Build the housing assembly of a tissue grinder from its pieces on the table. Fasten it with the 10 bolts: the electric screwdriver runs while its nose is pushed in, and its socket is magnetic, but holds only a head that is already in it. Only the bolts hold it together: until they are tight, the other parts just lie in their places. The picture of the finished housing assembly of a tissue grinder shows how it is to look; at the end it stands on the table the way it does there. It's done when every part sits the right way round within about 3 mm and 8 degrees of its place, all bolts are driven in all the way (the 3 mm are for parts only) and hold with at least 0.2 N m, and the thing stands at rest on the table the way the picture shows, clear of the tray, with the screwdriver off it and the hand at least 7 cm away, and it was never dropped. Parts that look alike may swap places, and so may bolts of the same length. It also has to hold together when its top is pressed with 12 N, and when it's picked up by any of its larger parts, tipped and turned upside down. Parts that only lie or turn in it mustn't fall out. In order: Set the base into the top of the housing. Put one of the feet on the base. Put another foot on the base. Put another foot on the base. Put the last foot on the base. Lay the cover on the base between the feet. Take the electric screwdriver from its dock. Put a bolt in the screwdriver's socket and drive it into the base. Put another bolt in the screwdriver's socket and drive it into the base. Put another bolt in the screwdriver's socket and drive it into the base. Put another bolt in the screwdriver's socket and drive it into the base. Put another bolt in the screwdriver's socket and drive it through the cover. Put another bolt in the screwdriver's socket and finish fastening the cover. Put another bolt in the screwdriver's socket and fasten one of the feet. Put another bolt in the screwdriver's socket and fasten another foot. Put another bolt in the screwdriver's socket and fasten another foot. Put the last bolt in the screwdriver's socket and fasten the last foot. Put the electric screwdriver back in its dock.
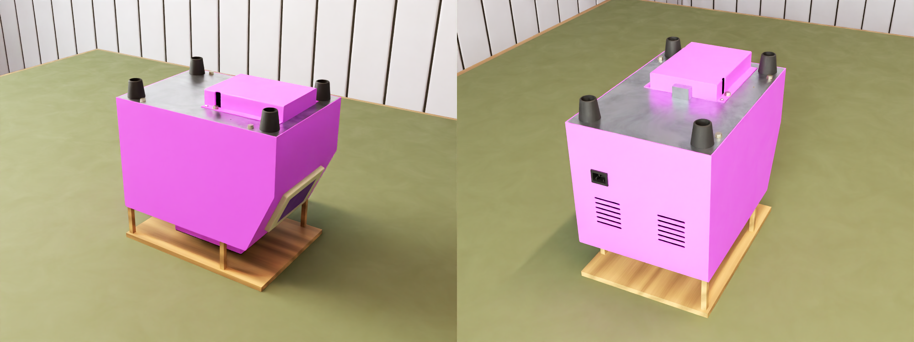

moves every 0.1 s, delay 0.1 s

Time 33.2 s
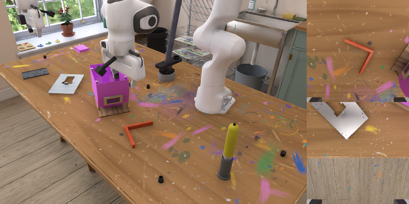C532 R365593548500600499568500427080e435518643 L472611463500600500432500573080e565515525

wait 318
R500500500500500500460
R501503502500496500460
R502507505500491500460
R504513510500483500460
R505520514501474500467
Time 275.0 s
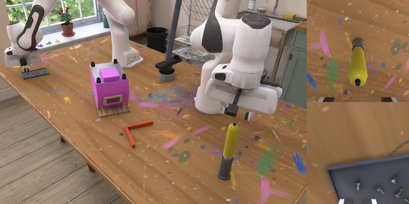C532 R308674618500600499595500531010e394545628 L562615414500600500412500548052e580516523

R500509498 L501520502
R500506499 L501520502
R500503501 L501518501
R500502501 L501514500
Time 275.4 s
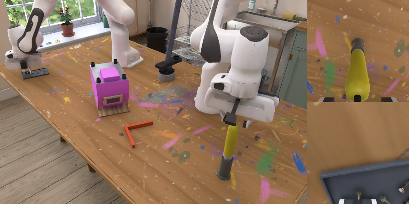C532 R308678618500600499595500531010e392548627 L562623415500600501412500548052e578516519

R500501501 L501512500
R500502500 L500510500
R501502500 L500509499
L500509500
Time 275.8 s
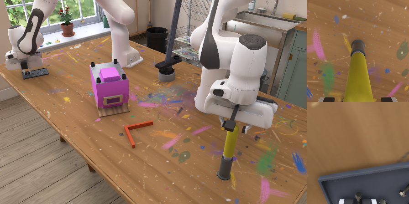C532 R308679618500600499595500531010e392548627 L562628415500600501412500548052e576516516

R500501500 L500507500
R500502500 L499505500
hold
L500501500
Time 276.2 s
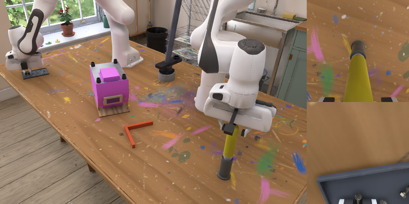C532 R308679618500600499595500531010e392549627 L562631415500600501412500548052e574516514

L500500500500500501460
L500500500500500501460
L500500500500500500460
L500500500500500499460
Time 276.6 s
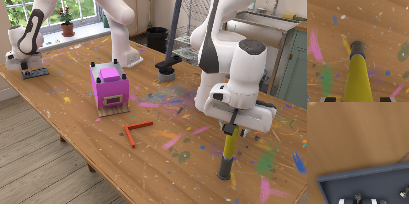C532 R308679618500600499595500531010e392549627 L562631415499600501412499548042e574516514

L500500500500500500465
hold
hold
L500500500
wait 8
R500501500
R500500500
hold
R500499499
hold
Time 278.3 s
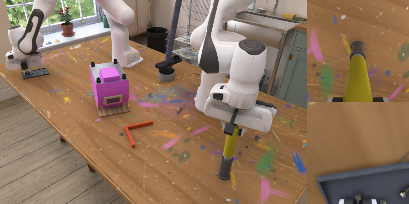C532 R308679618500600499595500531010e392549627 L562631415499600500412499548034e574516514

hold
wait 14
R500500500500500500497 L500498500
L501494500
L501485500
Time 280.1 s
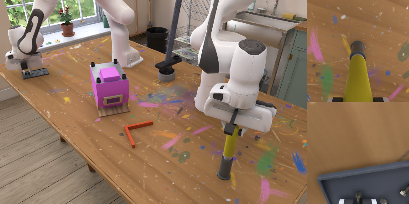C532 R308679618500600499595500531007e392549627 L562631415499600500412499548034e574516514

R500500500500500500497 L500476499
L499468499
L500465499
L500464500
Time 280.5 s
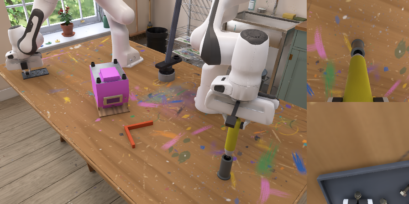C532 R308679618500600499595500531002e392549627 L562622415499600501412499548034e578516519

L500464500
R500500500500500500508 L499466500
L498471501
L494478504
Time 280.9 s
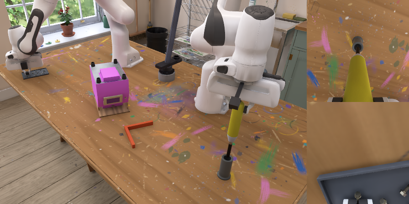C532 R308679618500600499595500531002e392549627 L562607415499600500412499548034e582516526

L487484508
L477486515500502500500
R500499500 L468485523500503500500
R500496500 L461482528500503500500
